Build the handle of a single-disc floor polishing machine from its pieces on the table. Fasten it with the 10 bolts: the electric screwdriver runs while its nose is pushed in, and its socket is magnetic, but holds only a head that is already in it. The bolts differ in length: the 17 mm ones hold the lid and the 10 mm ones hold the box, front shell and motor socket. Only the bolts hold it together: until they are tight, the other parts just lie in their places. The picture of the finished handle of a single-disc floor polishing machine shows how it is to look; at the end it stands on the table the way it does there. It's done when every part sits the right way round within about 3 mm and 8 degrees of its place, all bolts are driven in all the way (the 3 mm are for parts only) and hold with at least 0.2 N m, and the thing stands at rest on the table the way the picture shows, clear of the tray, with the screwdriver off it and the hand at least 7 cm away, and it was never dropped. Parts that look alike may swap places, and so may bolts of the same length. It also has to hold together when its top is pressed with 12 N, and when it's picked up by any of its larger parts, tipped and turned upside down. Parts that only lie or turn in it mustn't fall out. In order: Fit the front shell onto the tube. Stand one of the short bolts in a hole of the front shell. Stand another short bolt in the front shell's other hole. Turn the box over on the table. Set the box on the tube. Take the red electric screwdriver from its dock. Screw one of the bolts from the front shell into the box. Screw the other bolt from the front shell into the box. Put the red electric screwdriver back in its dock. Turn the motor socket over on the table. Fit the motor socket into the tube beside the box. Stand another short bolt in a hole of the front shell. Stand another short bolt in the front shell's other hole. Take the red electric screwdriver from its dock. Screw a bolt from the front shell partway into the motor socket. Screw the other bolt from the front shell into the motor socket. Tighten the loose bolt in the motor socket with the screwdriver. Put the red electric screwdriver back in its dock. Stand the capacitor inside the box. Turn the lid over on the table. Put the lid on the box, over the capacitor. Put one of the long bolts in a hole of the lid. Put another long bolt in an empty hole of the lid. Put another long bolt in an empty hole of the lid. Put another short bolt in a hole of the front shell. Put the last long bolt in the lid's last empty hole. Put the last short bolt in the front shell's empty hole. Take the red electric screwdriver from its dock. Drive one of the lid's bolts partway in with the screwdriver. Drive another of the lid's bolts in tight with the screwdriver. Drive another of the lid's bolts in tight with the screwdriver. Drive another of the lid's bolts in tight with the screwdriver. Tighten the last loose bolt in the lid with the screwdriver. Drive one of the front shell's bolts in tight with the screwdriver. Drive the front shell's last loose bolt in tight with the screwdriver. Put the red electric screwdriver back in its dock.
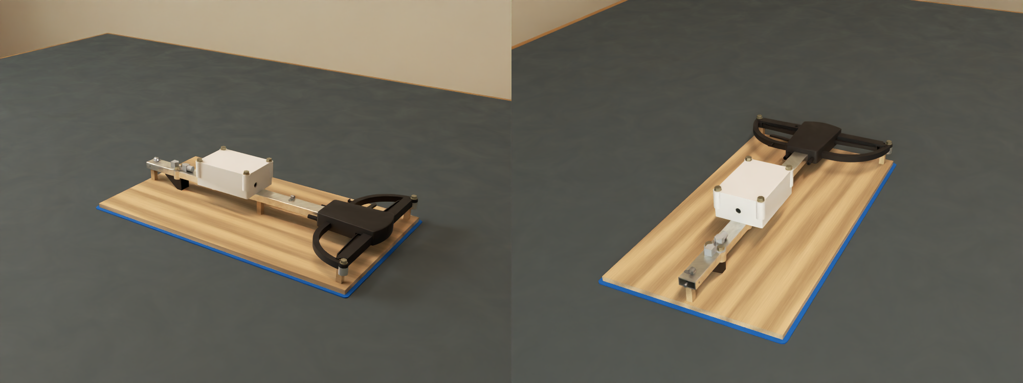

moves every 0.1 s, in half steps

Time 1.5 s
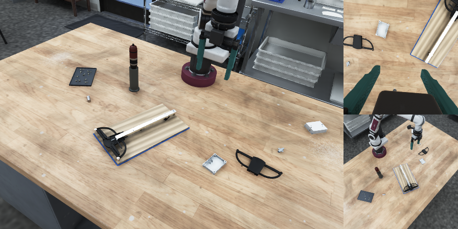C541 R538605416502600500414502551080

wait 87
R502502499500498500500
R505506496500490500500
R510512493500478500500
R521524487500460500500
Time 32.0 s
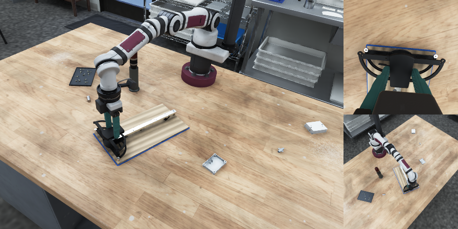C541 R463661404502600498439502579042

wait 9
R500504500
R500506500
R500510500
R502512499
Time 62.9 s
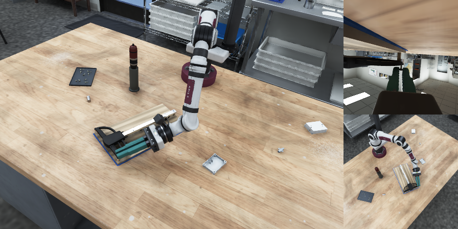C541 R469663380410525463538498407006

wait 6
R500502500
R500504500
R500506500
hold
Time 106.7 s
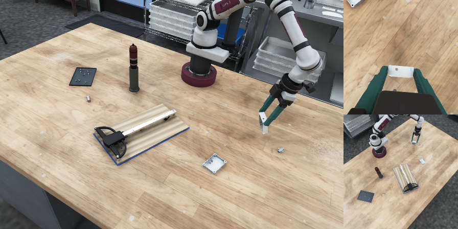C541 R594653422474596504498495600051

R384504472492508574500
R388508473493508571500
R394514471495506569500
R410516476494506559500
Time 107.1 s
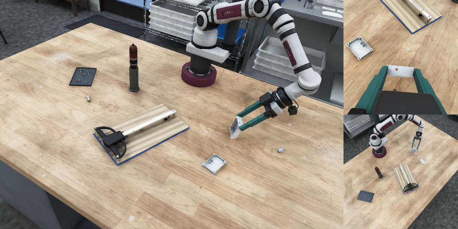C541 R571656417433574504505499600051

R429516481494504548500
R455520489497502530500
R477524495499500515500
R493520498
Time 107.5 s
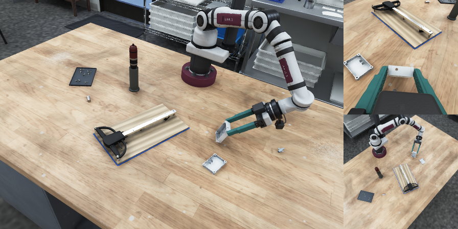C541 R562660415421561504507502600051

R499512498
R500508500
R500506500
R500506500
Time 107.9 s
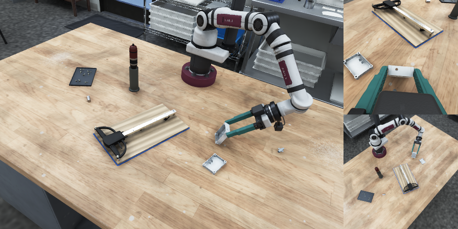C541 R562662414420560504507503600051

hold
R508504499
R516508499
R521510500499500496500
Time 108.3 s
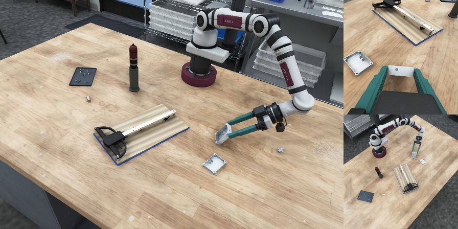C541 R565663414420560504507503600051

R521510500499500492500
R520512498500500485496
R520514498498500480508
R518516498497500472500
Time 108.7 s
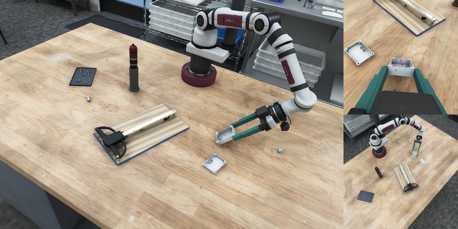C541 R569665414428569503507503600051

R518514498498500467500
R516514499499500463500
R516514499498500461500
R514514498497500459500
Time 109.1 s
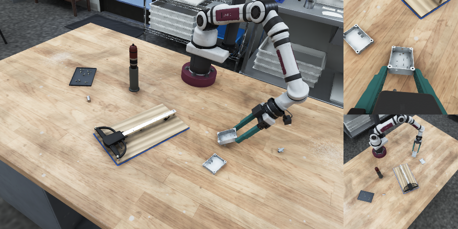C541 R573668414448586501507503600051

R512514498497500457500
R510516499497502457500
R510516499497502459500
R508514499496500461500
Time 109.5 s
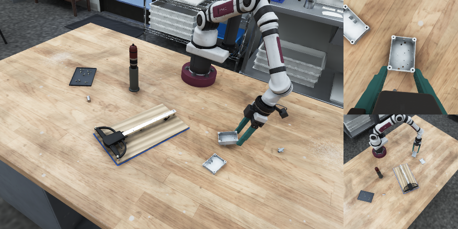C541 R576671413476597499509503600051

R508512499497500465500
R506512500498500469500
R504512499498500473500
R502510499498500480500
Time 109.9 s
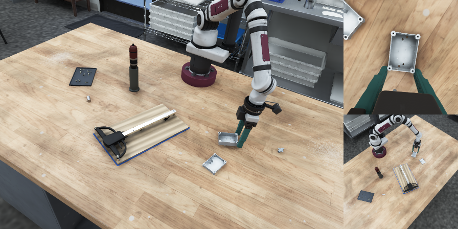C541 R577673413497600497510503600051

R502508499498500488500
R502506499500500494500
hold
hold
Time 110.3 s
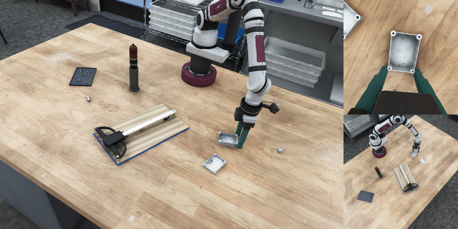C541 R577674413501600497510503599051

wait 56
R500502500500500500515
hold
hold
R500500500
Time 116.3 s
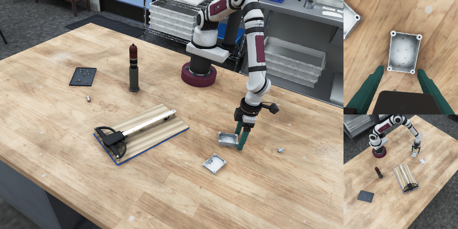C541 R577674413501600497510503599066

hold
R500496500
R500494500
R501490502
R501486502
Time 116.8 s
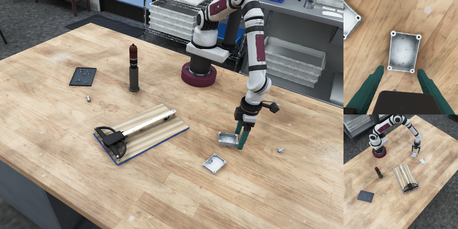C541 R577673413501600497510503599066

R501484502
R498482501500498500514
R498480501500490500500
R496480501500480500500
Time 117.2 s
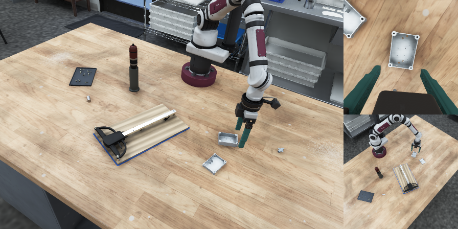C541 R577669414501600497507503600080

R492478501500464500500
R487472500500446500500
R485472500501428502500
R482476502501414502500
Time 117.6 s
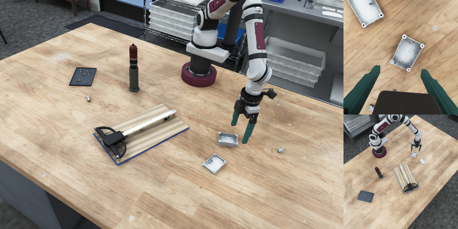C541 R574664414502600497470503595080

R482486502502408499500
R482498502502408499500
R482512502501414502500
R480520504501420502500
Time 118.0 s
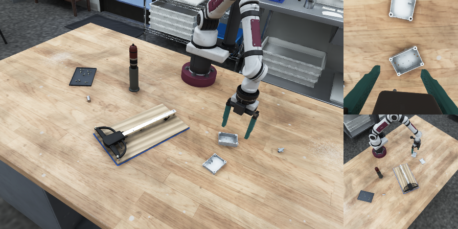C541 R569663415503600500418503557080

R484524501500432500500
R487524500500446500500
R491520499500462500500
R494516500500476500500
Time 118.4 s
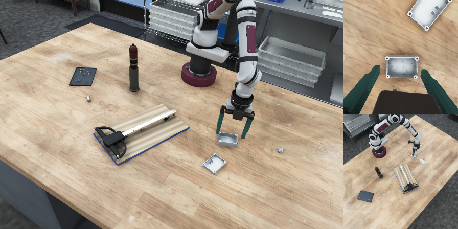C541 R565668415503600501402503519080

R496510501498488501500
hold
hold
hold
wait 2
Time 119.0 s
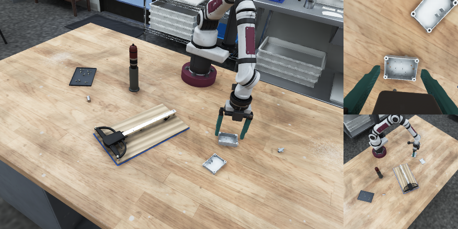C541 R565669415503600500401503514080

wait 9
R502502499
R502504499
R500506500
R500508500
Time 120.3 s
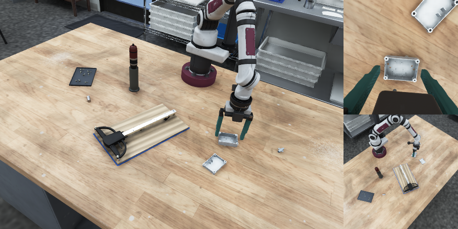C541 R565670415503600500401503514080

R500510500
R500512500
R500514500
R500514500
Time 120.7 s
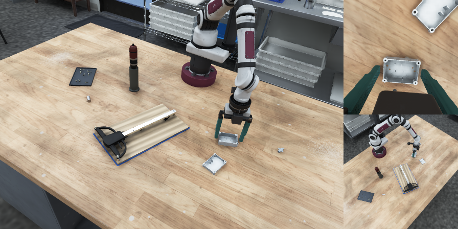C541 R565673415503600501401503514080

R500512500
R500508500
R498506501
hold
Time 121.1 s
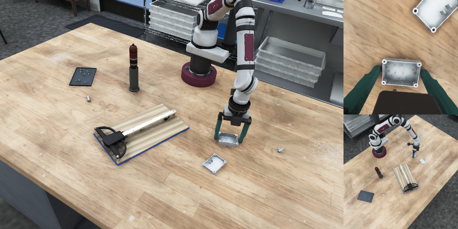C541 R565674415503600500401503514080

hold
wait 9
R500500500502500499493
hold
R500500500500500500493
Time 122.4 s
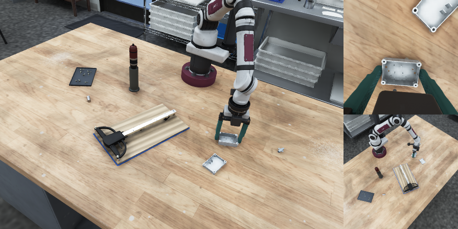C541 R565674415503600501401503514072

R500500500498500501493
hold
R500500500500500500493
hold
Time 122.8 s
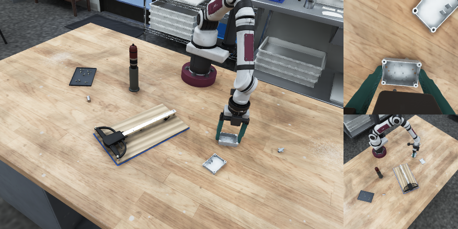C541 R565674415503600501401503514067

hold
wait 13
R500496500
R500484500
R490468501500510500500
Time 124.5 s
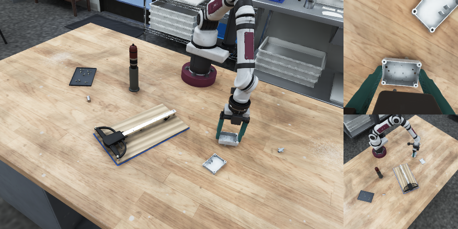C541 R565672415503600500401503515067

R468454506500528500500
R442454510502552499500
R418464512503576501500
R404478514503590501500
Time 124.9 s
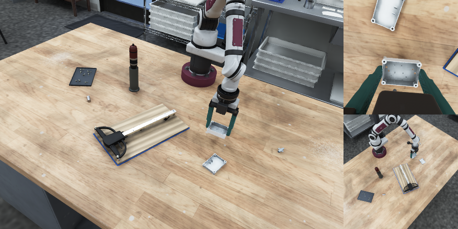C541 R552663417504600499416503555067

R398486516503596501500
R398488516501596502500
R396490516501596502500
R394488517501596502500
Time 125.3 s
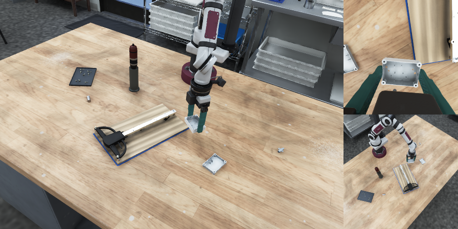C541 R532661420504600498471503596067

R394486517501596502500
R394486517501596502500
R395486519501596502500
R397484518501594502500
